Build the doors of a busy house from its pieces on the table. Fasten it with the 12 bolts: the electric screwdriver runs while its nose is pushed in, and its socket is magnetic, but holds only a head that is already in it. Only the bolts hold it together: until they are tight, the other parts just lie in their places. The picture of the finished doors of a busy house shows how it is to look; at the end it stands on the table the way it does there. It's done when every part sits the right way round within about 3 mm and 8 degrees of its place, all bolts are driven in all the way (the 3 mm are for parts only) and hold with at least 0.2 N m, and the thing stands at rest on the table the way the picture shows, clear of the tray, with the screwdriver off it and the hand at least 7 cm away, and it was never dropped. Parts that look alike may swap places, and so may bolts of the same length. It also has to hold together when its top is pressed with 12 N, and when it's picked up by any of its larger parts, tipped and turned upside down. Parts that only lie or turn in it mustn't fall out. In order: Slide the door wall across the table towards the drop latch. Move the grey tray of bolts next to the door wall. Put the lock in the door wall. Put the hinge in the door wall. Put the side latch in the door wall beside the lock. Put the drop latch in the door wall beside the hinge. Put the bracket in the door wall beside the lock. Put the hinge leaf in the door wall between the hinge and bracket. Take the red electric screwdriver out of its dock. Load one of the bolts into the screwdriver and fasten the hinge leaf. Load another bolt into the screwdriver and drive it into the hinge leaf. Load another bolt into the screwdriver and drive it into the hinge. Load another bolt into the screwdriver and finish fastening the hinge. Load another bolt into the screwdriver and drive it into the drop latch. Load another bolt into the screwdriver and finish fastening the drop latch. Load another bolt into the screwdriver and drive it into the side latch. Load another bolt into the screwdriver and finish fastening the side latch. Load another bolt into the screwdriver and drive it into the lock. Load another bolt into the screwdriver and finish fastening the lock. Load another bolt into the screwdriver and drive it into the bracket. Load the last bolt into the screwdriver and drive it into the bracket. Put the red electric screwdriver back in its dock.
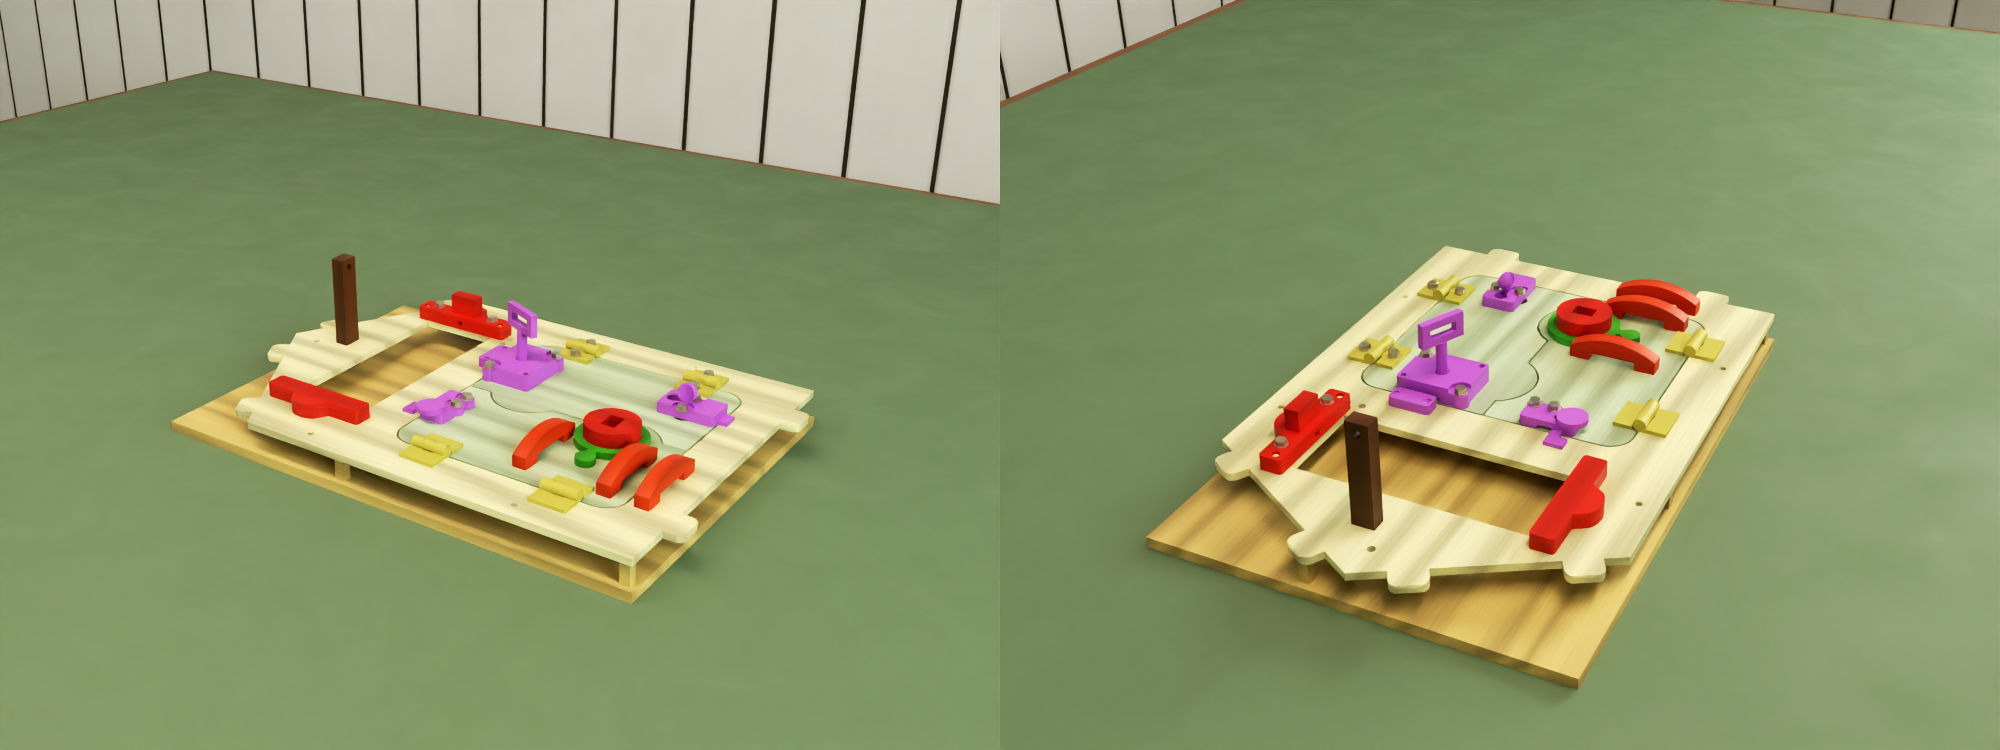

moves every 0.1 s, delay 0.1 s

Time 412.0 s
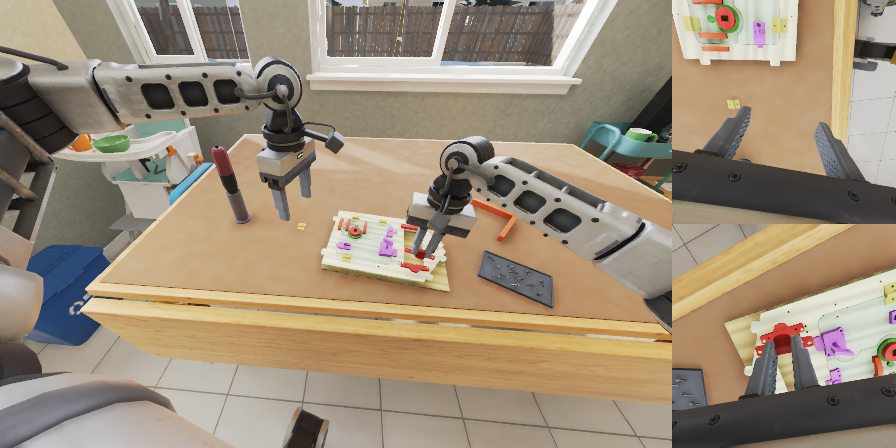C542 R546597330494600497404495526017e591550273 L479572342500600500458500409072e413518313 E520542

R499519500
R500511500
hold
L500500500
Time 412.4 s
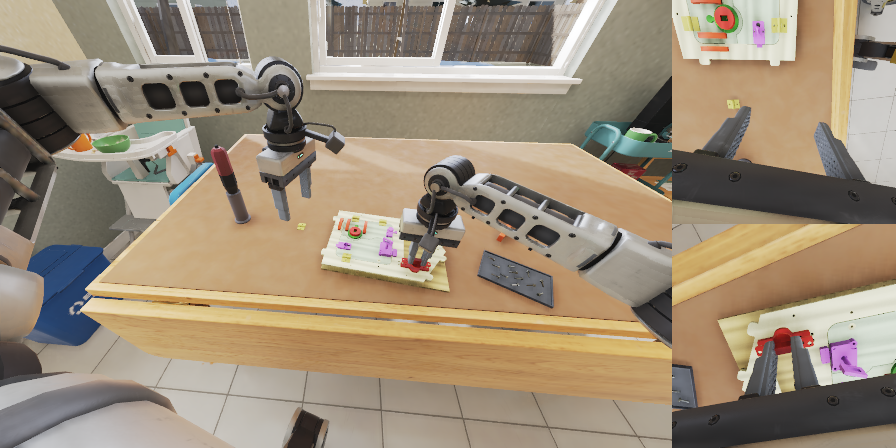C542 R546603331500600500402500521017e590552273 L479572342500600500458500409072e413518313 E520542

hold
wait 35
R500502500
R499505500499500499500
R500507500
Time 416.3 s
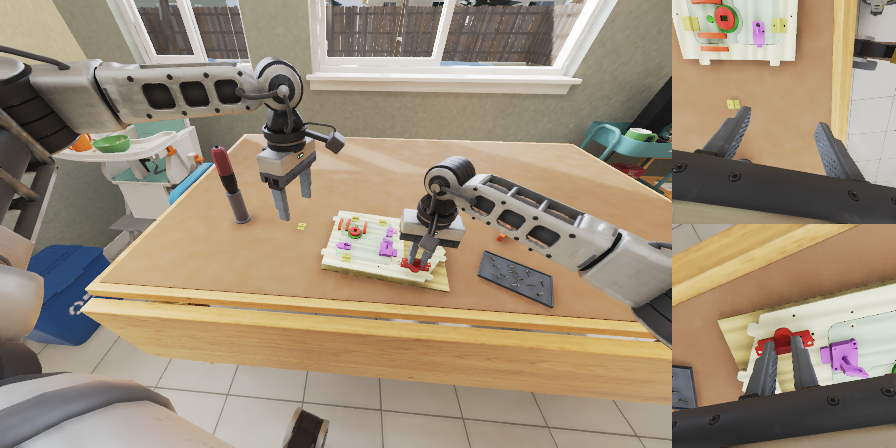C542 R546604331500600500402500522017e590552274 L479572342500600500458500409072e413518313 E520542

R500506500
R500505500
R500505500
hold
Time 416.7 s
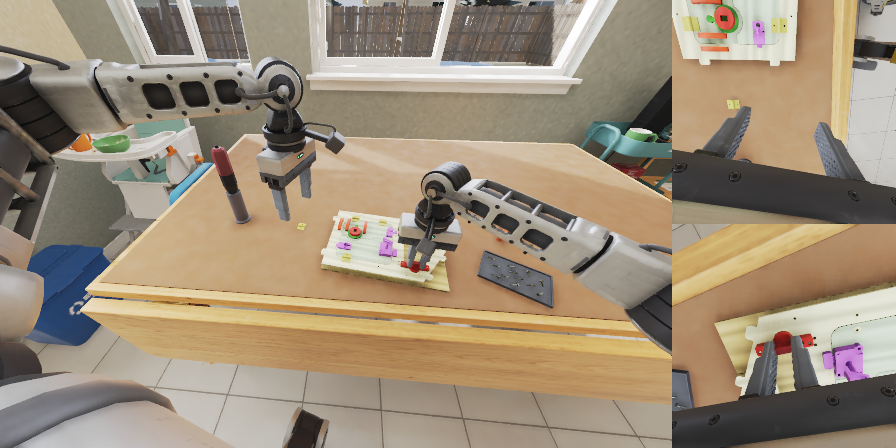C542 R546607331501600500402501522017e589553274 L479572342500600500458500409072e413518313 E520542

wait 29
R500502500500500500515
R500502500500500500509
hold
hold
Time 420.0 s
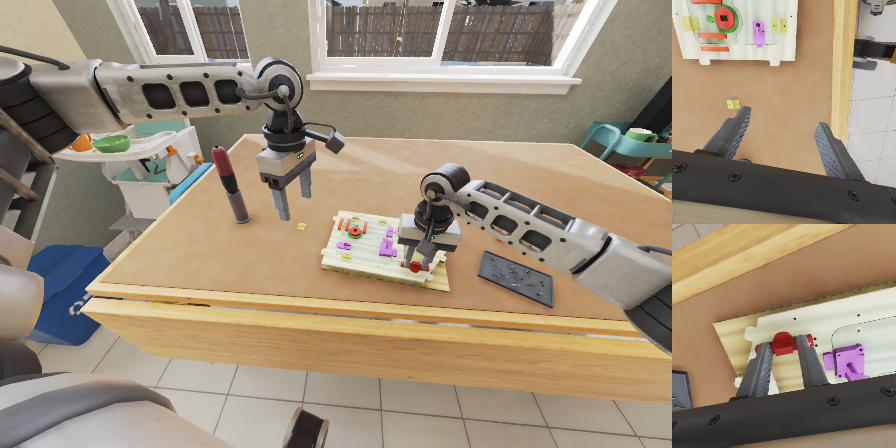C542 R546607331501600500402501522026e589553274 L479572342500600500458500409072e413518313 E520542

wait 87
R500495500 L500503503500495500500
R499484500 L499509508500486500500
R504476497 L497515514500476500500
R514475492500501500500 L496519520500467500500
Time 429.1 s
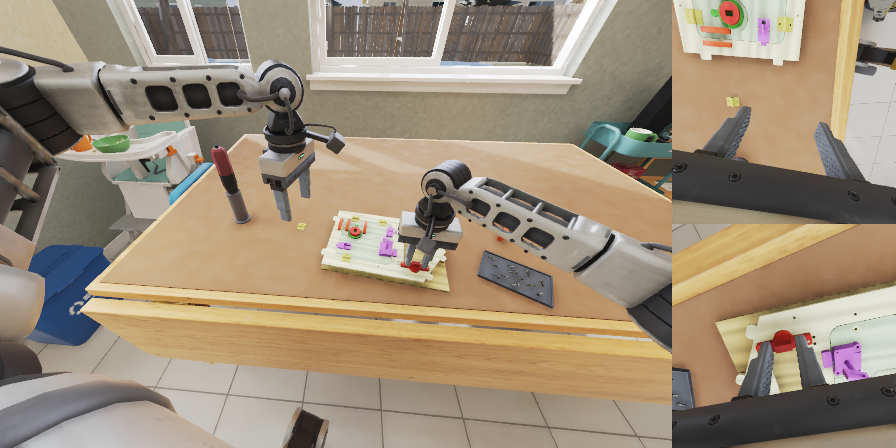C542 R546604331500600500402501522026e589552274 L479574344500600500467500406072e413518314 E520542

R525480485500503500500 L495522523500462500503
R533487479500504500500 L496522524501460500500e507505505
R537493475500504500500 L496523524501459500493
R538495474500504500500 L496524524500458500500
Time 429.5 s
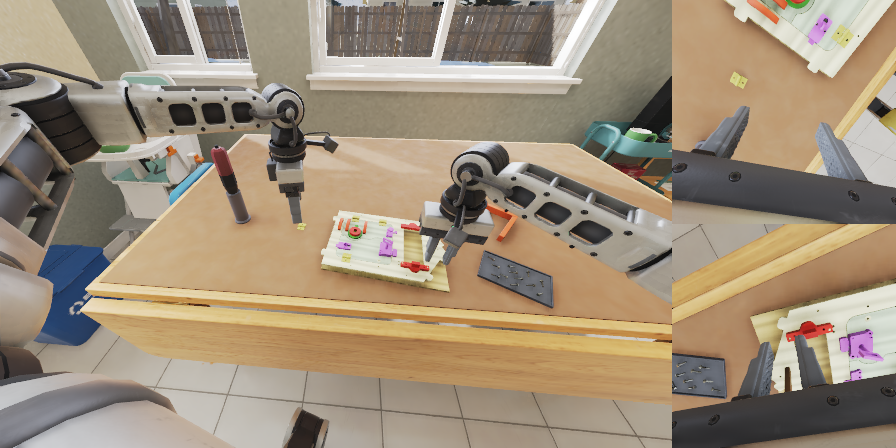C542 R556596325501600500403501525026e599549268 L477583353500600500521500402075e416522316 E520542

R538494475499504500500 L496525525500458500489
R537493476499504500500 L497523525501458500500
R536493475500504500500 L497522523501460500492
R535494475500504500500 L497521522501463500500
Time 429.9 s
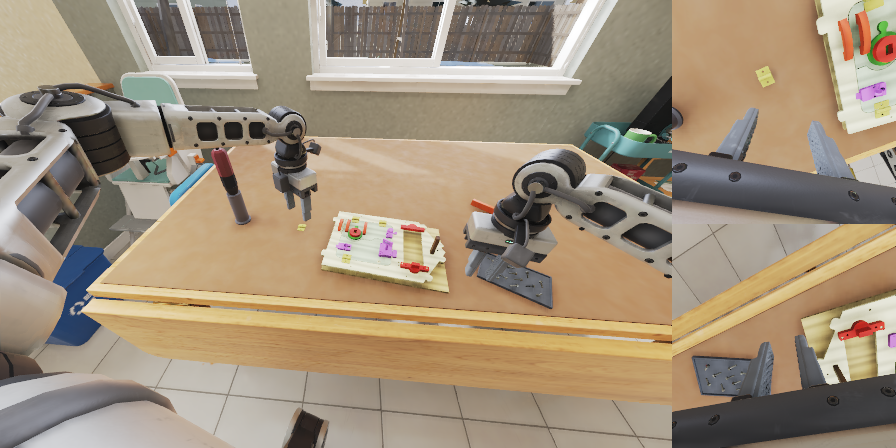C542 R574593312501600500405500532026e615547251 L475595365500600500580500440049e422528319 E520542

R531494478500503501500 L497518519500468500495e513506505
R524496483499503501500e512498477 L498514514500475500500
R516497490 L499508509501485500500e507503502
R507499496 L499504504501494500500
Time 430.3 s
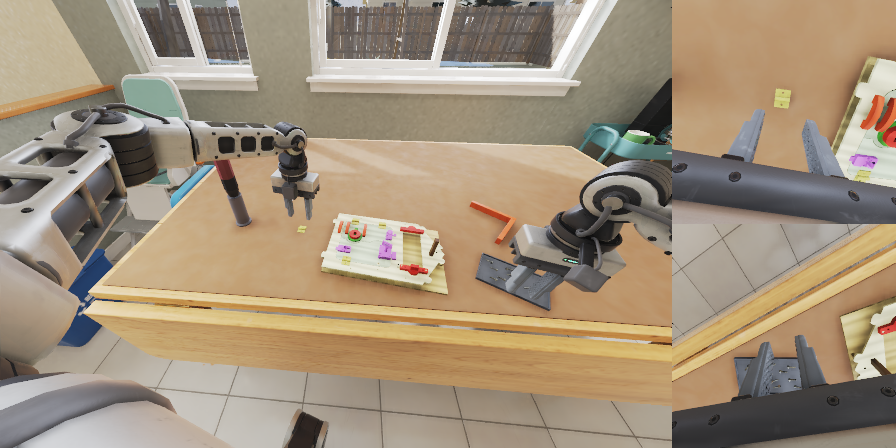C542 R586592304500600501407499536026e620546241 L474603372501600500597499476044e426532321 E520542

L500498502
R499501499500500499500
R500501500
hold
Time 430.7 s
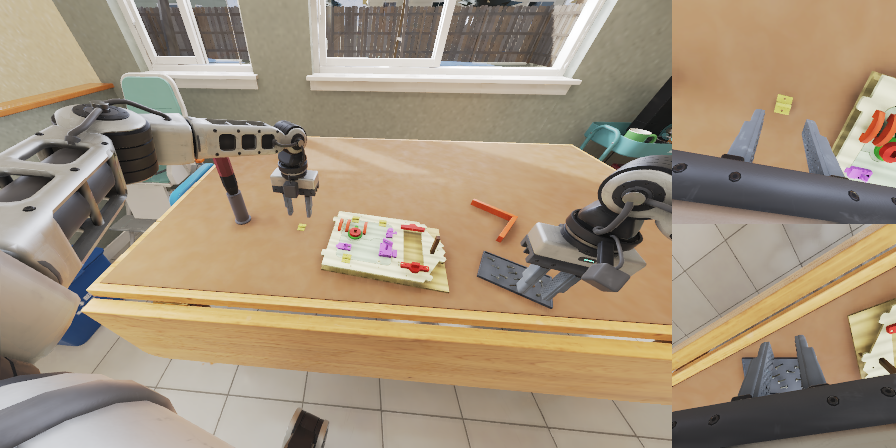C542 R587590303500600500407500536026e621545240 L474603373501600501598500482044e427530321 E520542

hold
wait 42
L500500500500500500494
L500505500
L500513500500500500492
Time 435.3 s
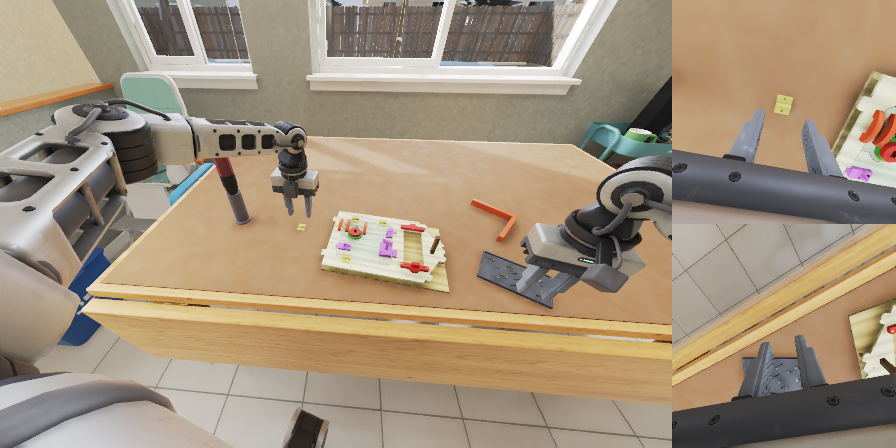C542 R587590303500600500407500536026e621545240 L474603373501600501598500482038e427530321 E520542

L500518500
L500518501
L500515501
L499513500
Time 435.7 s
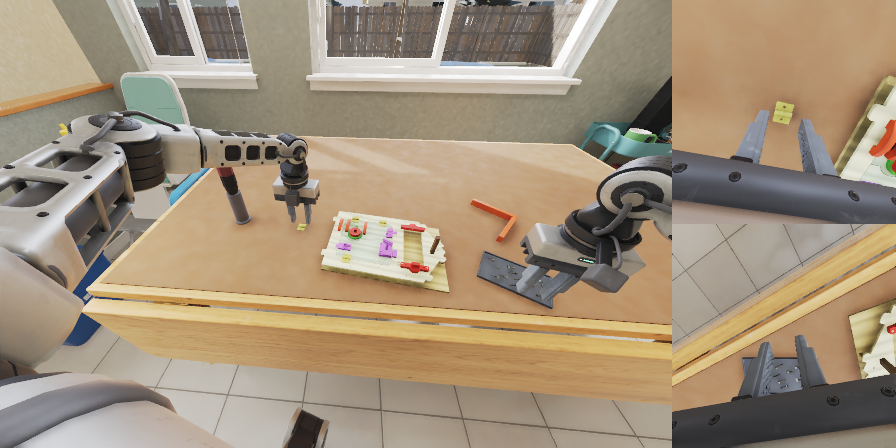C542 R587590303500600500407500536026e621545240 L474610373501600501598500482034e428533321 E520542

L499511500
L500510500
L501508500
hold
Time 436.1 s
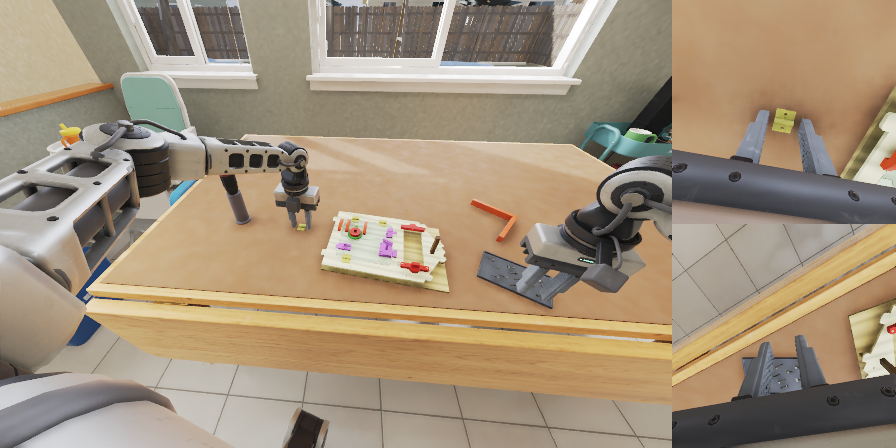C542 R587590303500600500407500536026e621545240 L474615373500600501598500482034e429536321 E520542

hold
L500499500500500500466
hold
hold
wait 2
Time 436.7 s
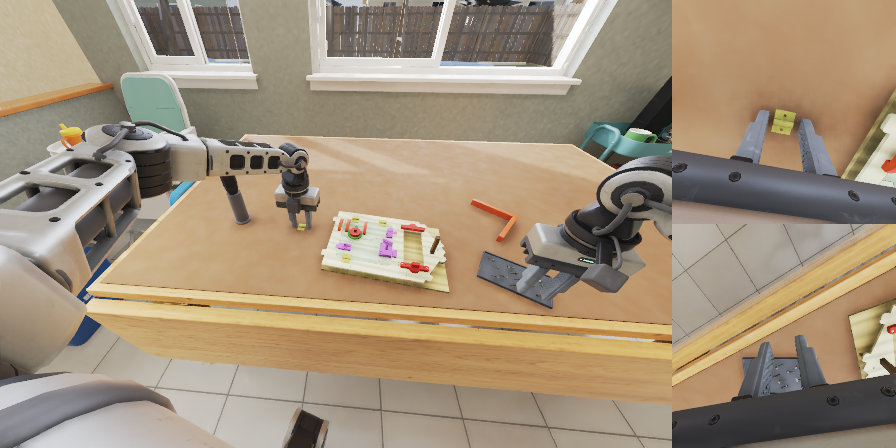C542 R587590303500600500407500536026e621545240 L474615373500600501598500482022e429536321 E520542

hold
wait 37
L500493500
L500482500
L507476496
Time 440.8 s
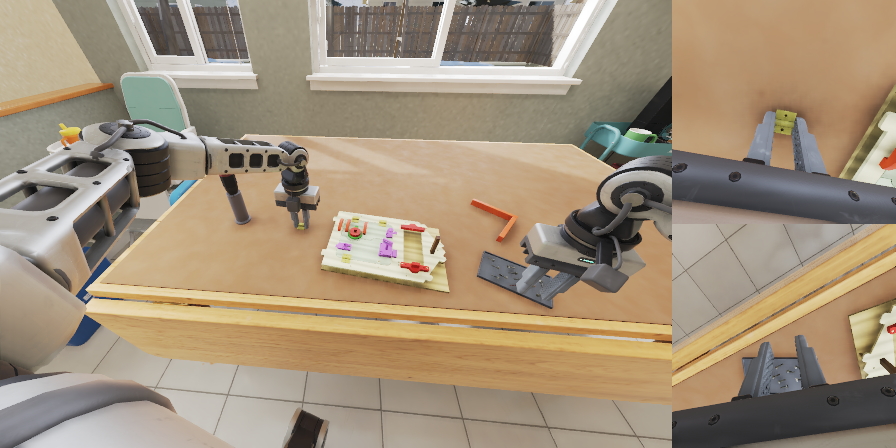C542 R587590303500600500407500536026e621545240 L474613373500600501598500482021e429536321 E520542

L516476488
L527481481
L535489474499501500500
L538495471
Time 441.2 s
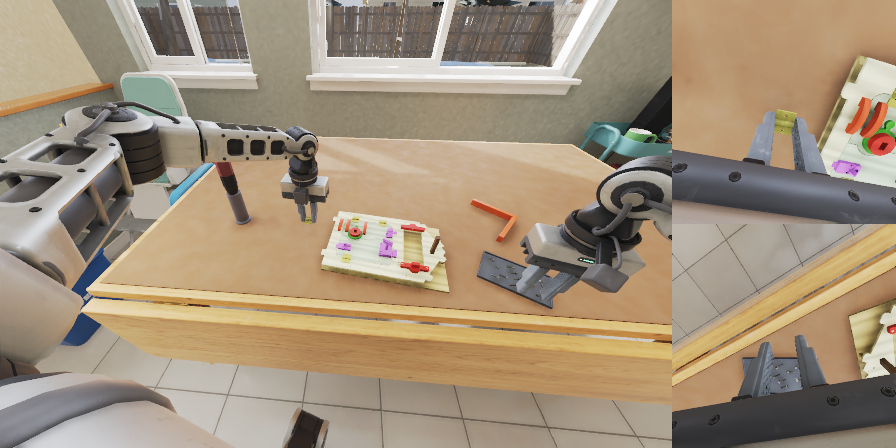C542 R587590303500600500407500536026e621545240 L483604367500600501598500481021e429531321 E520542

L538496471500501500500e517493503
Re500501500 L538496471
L538496471
L538494472500501500500
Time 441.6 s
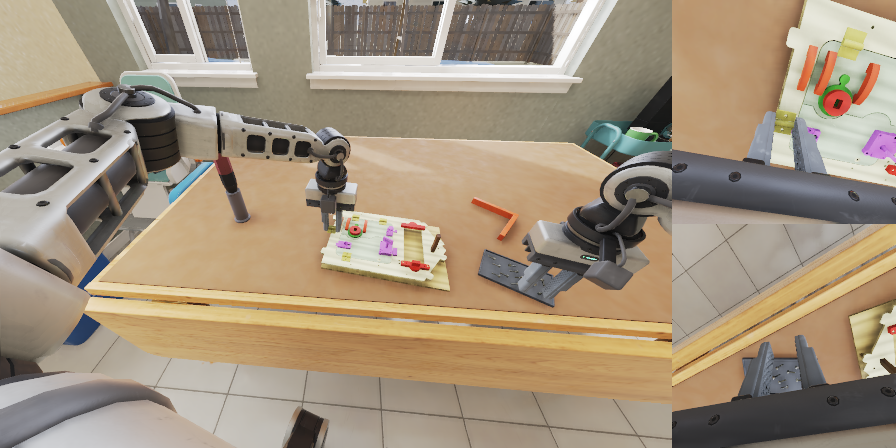C542 R587590303500600500407500536026e621545240 L501601353500600501598500480021e438526323 E520542

L538495471
L538494472
L536496473499501499500
L532501476
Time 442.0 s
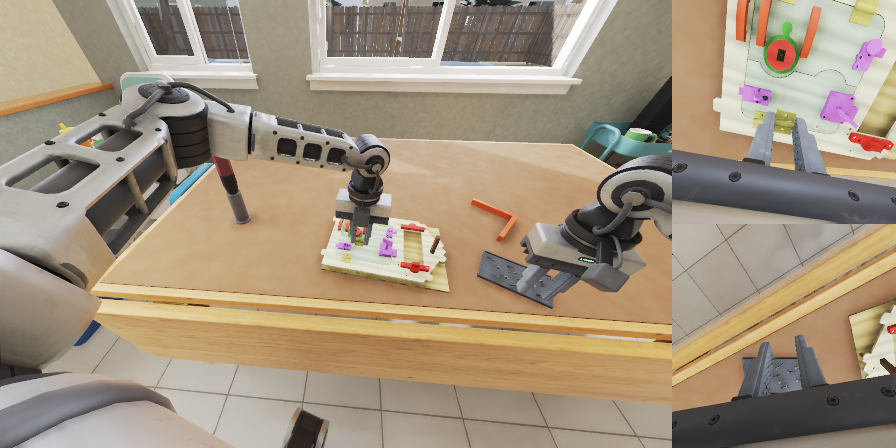C542 R587590303500600500407500536026e620545240 L516599342500600501598500479021e447526324 E520542

L527507479
L518513485
L508518494
L501515499
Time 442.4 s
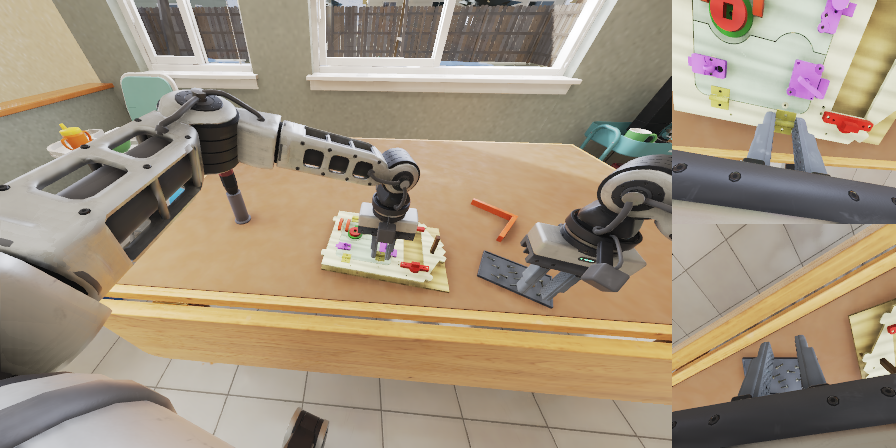C542 R587590303500600500407500536026e620545240 L526603334501600500598499479021e457527323 E520542

hold
L500501500
hold
hold
hold
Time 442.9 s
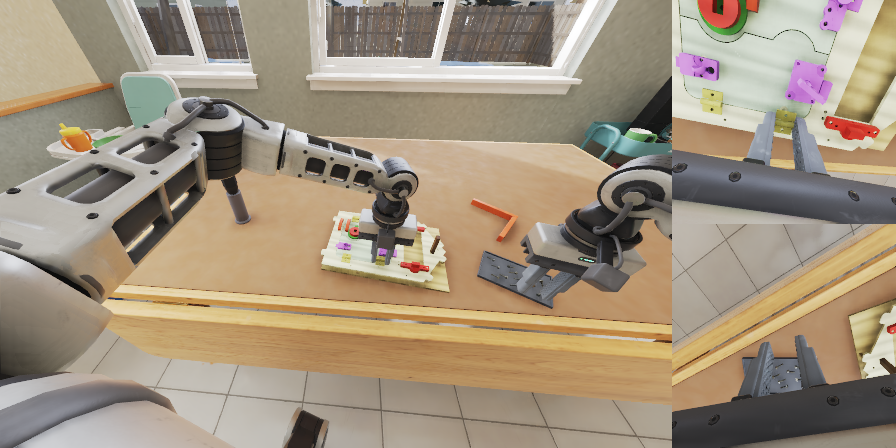C542 R587590303500600500407500536026e621545240 L526606334501600500598499478021e457529323 E520542

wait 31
L500500500501500500505
L499503500
L499506500500500501500
L499507500
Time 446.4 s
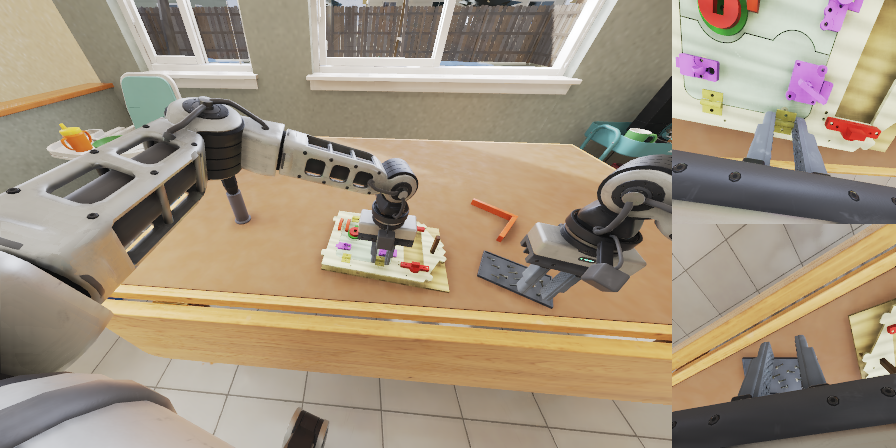C542 R587590303500600500407500536026e621545240 L526607334501600501598499478021e457529323 E520542

L500506501
L500505501
L500503500
hold
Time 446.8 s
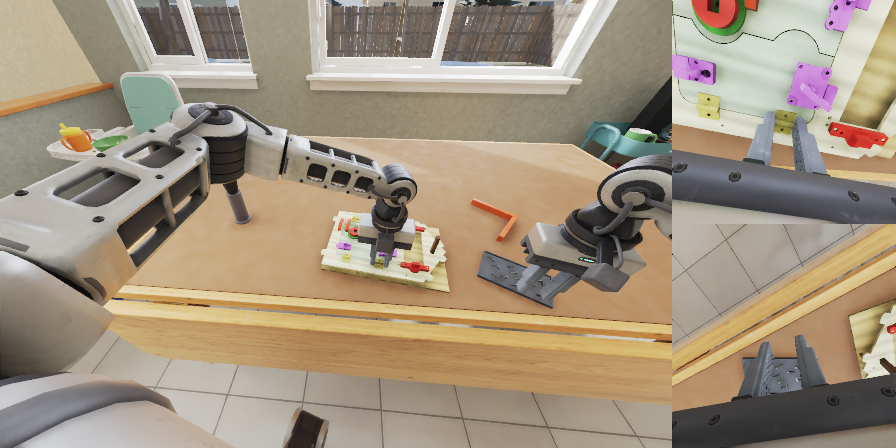C542 R587590303500600500407500536026e621545240 L526609334500600500598500479021e458531323 E520542

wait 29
L499500500
hold
hold
hold
hold
hold
hold
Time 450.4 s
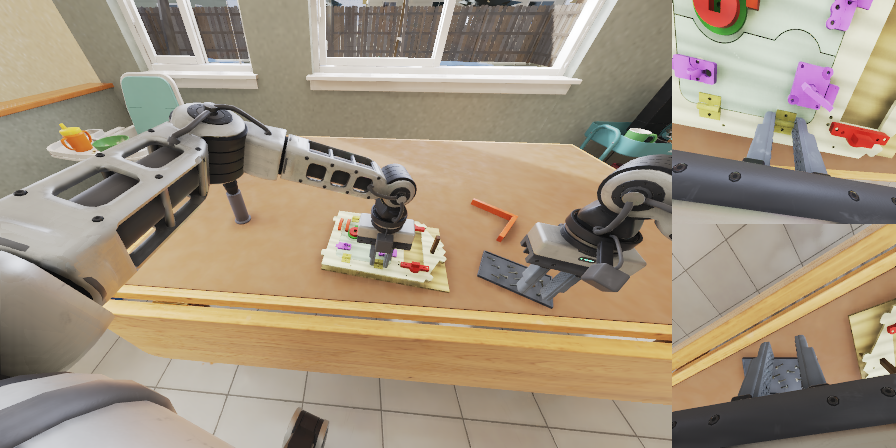C542 R587590303500600500407500536026e621545240 L525609334500600500598500478021e458531323 E520542

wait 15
L500500500500501500515
L500500500500501500509
hold
hold
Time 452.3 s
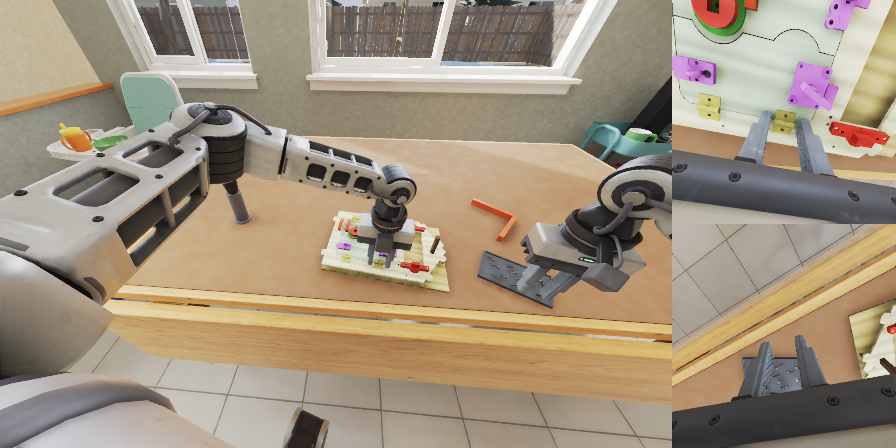C542 R587590303500600500407500536026e621545240 L525609334500600500597500478030e458531323 E520542

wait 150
L500495500
L500485501
L496475503500498500505
L488471506500496500500
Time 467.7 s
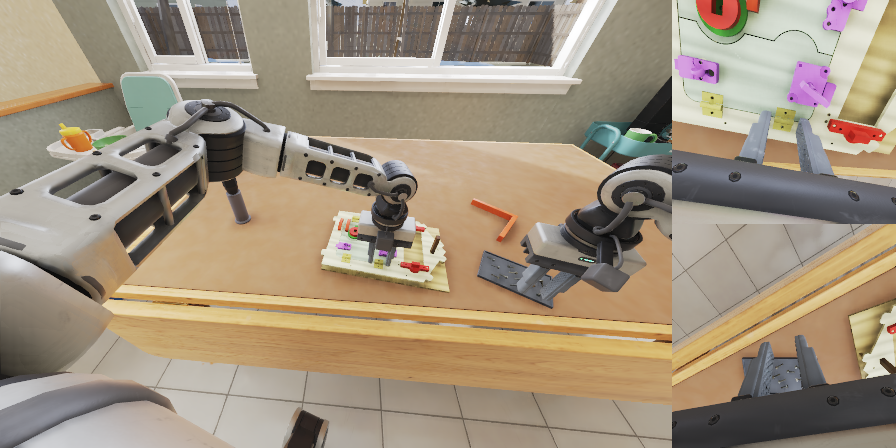C542 R587590303500600500407500536026e620545240 L525605334500600500598500478033e456528323 E520542

L478472511500493500500
L467475515499490500500
L461478517499489500504
L459481519500489500500
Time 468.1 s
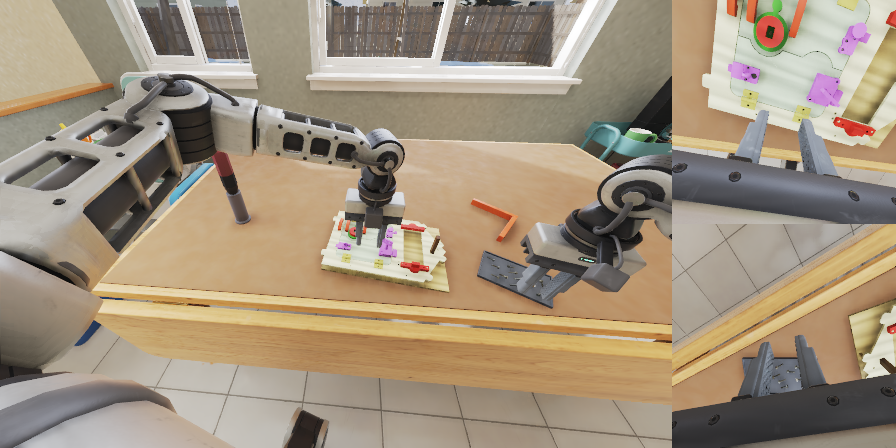C542 R587590303500600500407500536026e621545240 L514593340500600500599500490039e443522323 E520542

L459482519500488501504
L459482519500488501500
L460481519500488500503
L460481520500488500500
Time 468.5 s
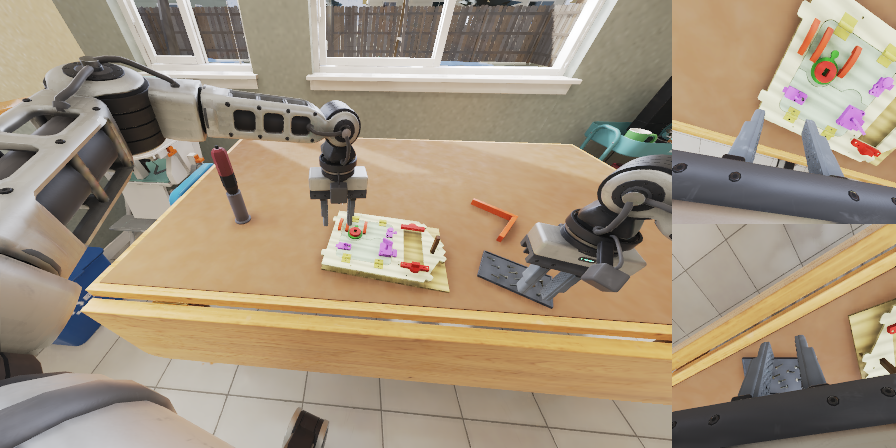C542 R587590303500600500407500536026e621545240 L498586347500600500600500505043e432520321 E520542

L460480519500488500504
L460479518500488500500e476492489
L460479519500488501504
L461480520500487501500
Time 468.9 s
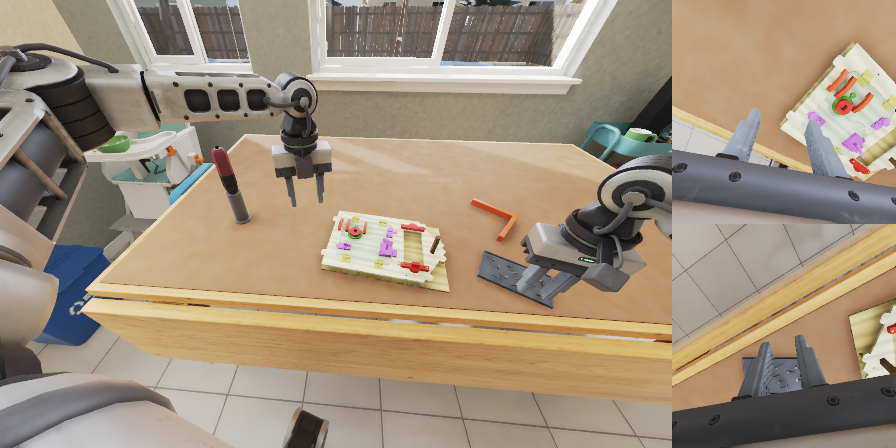C542 R587590303500600500407500536026e621545240 L481577355501600500597499524050e420517317 E520542

L462481520500487500503
L461481518500488500500
L460481518500488500504
L460480519500488501500
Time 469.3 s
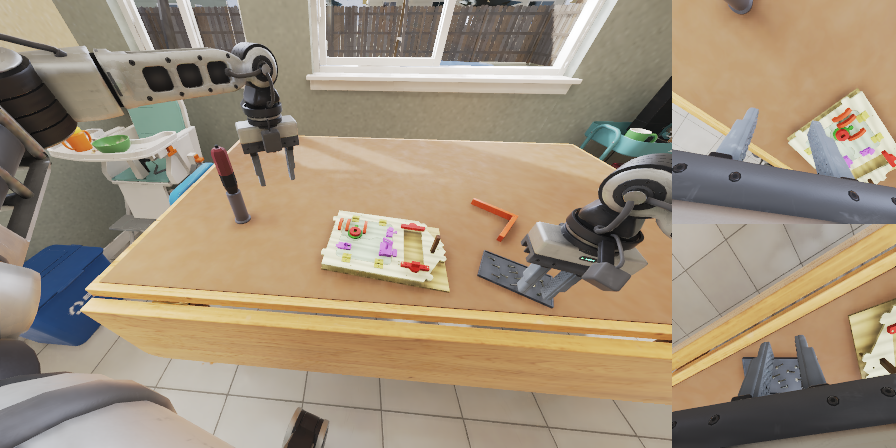C542 R587590303500600500407500536026e621545240 L461567365501600500590499544061e411515312 E520542

L460480519500488501503
L461480519500488500500
L461480519500488500504e500492498
L461481519500489500500
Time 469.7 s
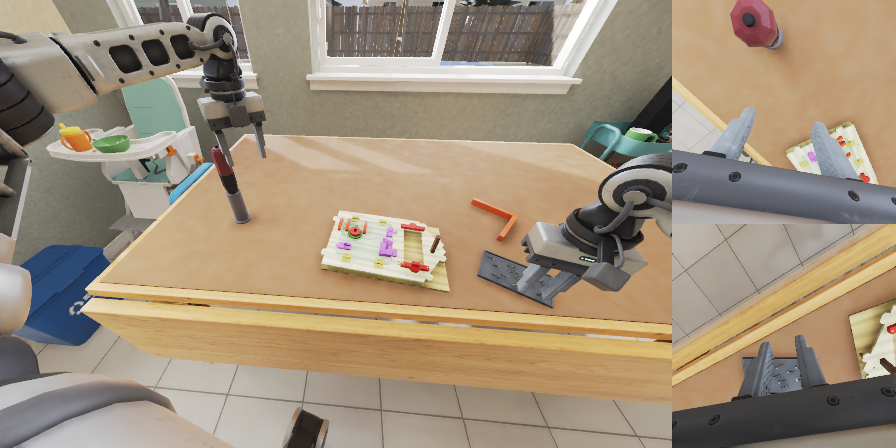C542 R587590303500600500407500536026e621545240 L444558373501600500580499560068e410513310 E520542

L464482518501490501500
L469485515500491501500
L478489511500494501500
L489495505500497500500
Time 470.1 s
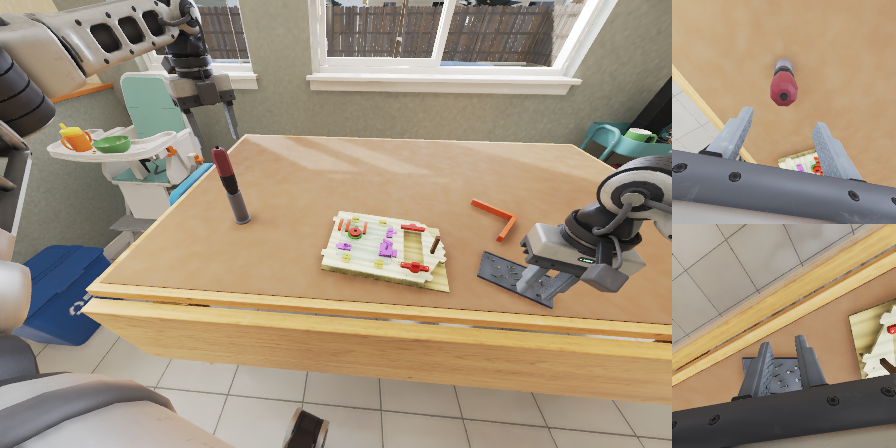C542 R587590303500600500407500536026e621545240 L431552379501600500572500570068e412512311 E520542

L498499502501499500505
hold
L500500500500500501497
hold
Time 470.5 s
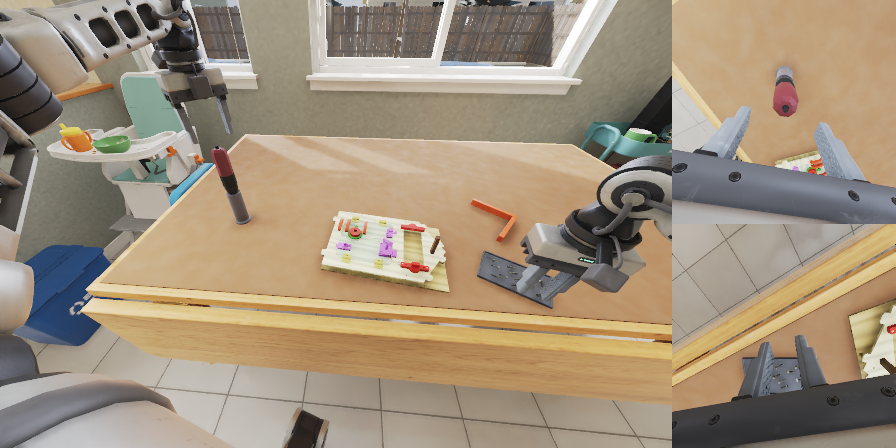C542 R587590303500600500407500536026e621545240 L428551381501600501570499572073e413511312 E520542

hold
hold
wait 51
L500501500500500500494
L500504501500498500500
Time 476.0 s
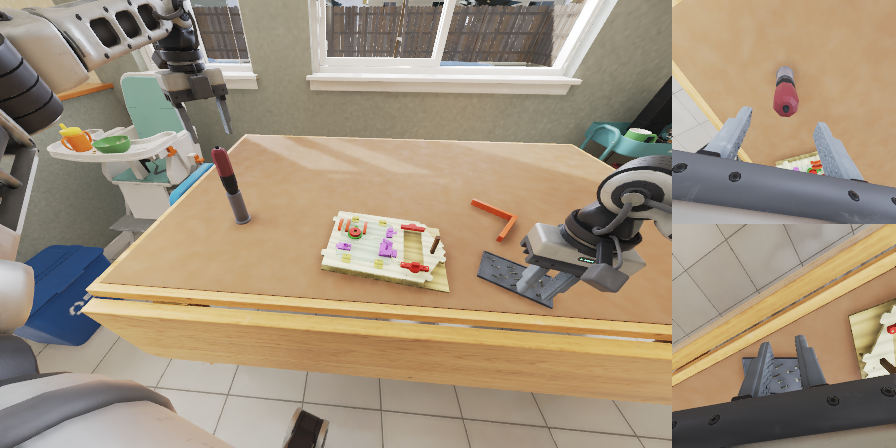C542 R587590303500600500407500536026e621545240 L428551381500600500570500572070e413511312 E520542

L499509502500494500494
L498516503500492500500
L498521502500493500500
L498524502500495500500
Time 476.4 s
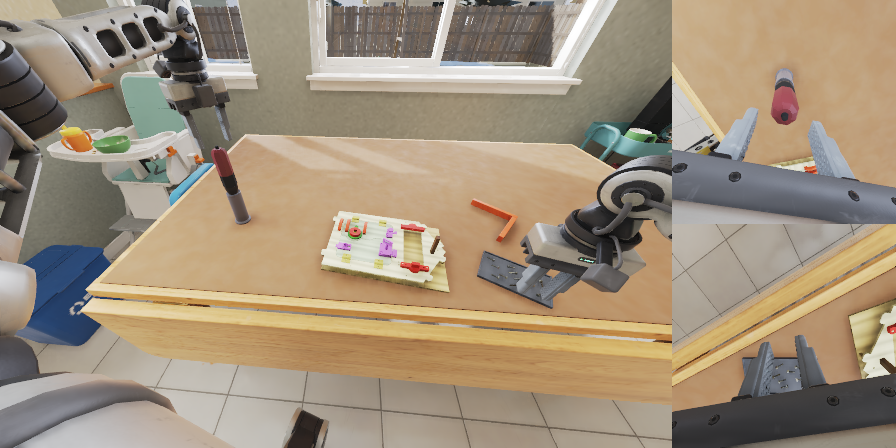C542 R587590303500600500407500536026e621545240 L427556382500600500563500577058e413513312 E520542

L499525501
L500525500
L501524500
L501522500
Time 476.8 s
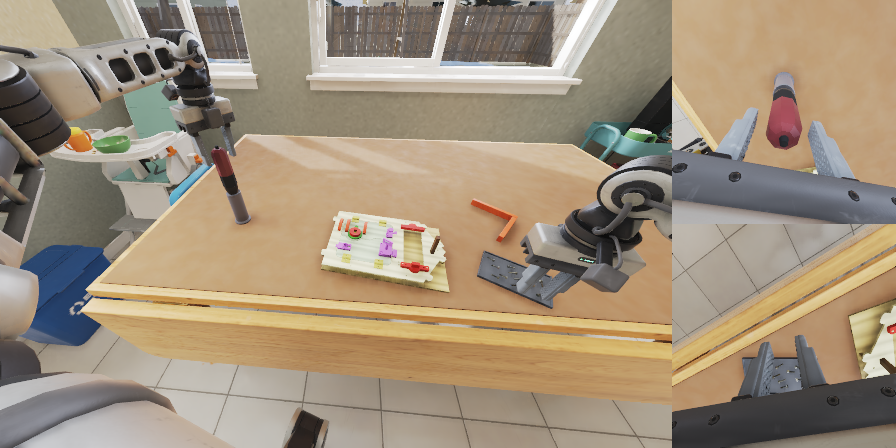C542 R587590303500600500407500536026e621545240 L427567382500600500561500579058e411517312 E520542

L501520500
L500513500
L500505500
hold
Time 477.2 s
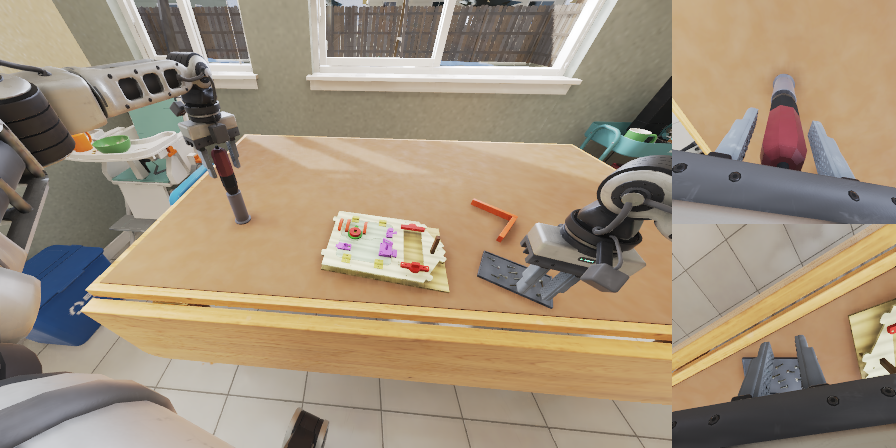C542 R587590303500600500407500536026e621545240 L427574382500600500561500579058e410520312 E520542

L500500500500500500460
L500500500500500500460
L500500500500500500460
hold
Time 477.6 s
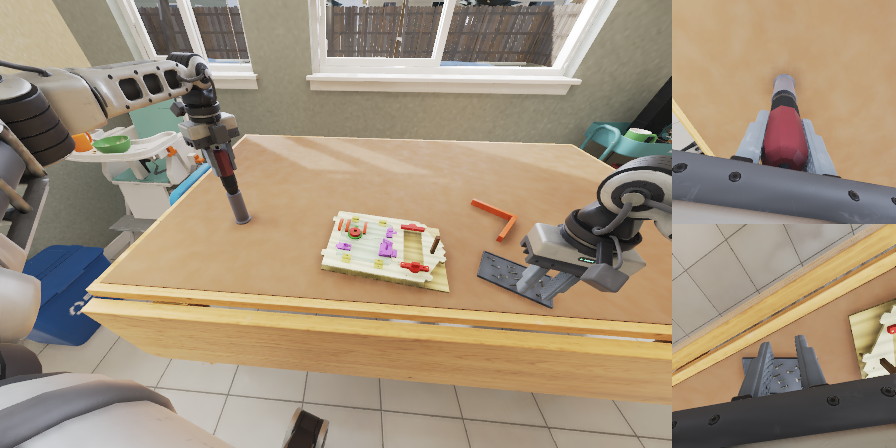C542 R587590303500600500407500536026e621545240 L427574382500600500561500579034e410521312 E520542

hold
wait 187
R501501501500505500500 L500494501
R504503504500514500500 L500483501
R508505508500524500500 L500470501
